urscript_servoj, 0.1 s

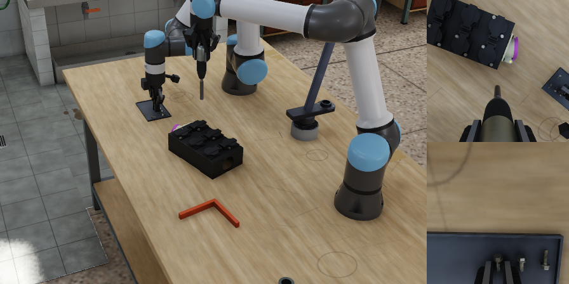R joints -12 5 139 145 90 -14, 447 -365 788, 1 0 -100, -3 100 0, 10. L joints 53 21 70 90 91 92, 345 -166 1074, 0 2 -100, 63 -77 -2, 34. Camera 1084 1538 1946, -35 -76 -55, -91 41 2
servoj([-0.2105, 0.0880, 2.4313, 2.5227, 1.5720, -0.2371]) # right
rq_move(225) # right
servoj([0.9176, 0.3606, 1.2219, 1.5669, 1.5889, 1.6047]) # left
rq_move(155) # left

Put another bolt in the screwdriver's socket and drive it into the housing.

rq_move(255) # right
servoj([0.9176, 0.3605, 1.2195, 1.5646, 1.5888, 1.6047]) # left
rq_move(183) # left
